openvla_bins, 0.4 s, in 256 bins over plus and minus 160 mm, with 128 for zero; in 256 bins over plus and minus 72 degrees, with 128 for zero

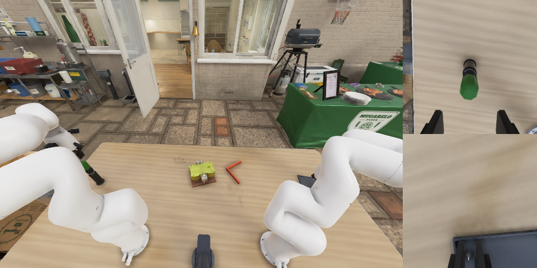R 727 302 826, 1 85 52, -94 -17 28, 11. L -658 107 690, -1 75 66, 100 -4 6, 60. Camera 816, 0 -75 -66

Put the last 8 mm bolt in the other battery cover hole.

128 134 133 128 128 128 32 128 128 128 128 128 128 171
